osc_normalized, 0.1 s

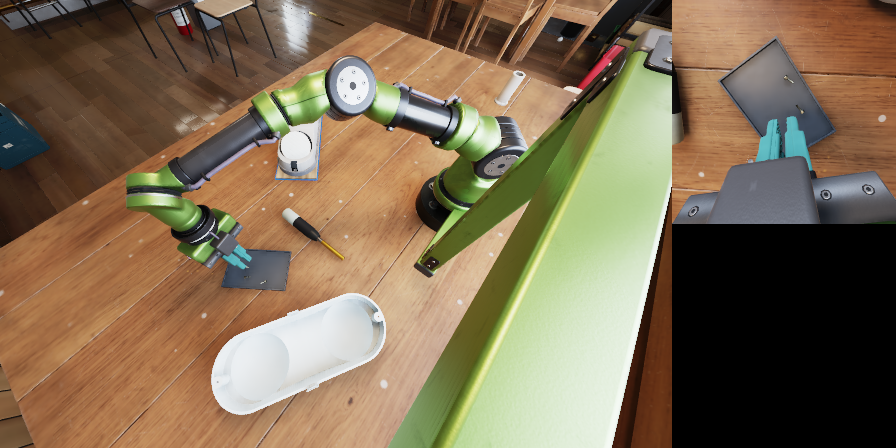R 287 459 56, -22 -5 -97, -22 97 0, 9. Camera 21 451 527, 30 -36 -88, -77 -64 0

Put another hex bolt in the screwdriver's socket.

[-0.001, 0.002, -0.005, -0.004, -0.002, 0.008, 0.80]
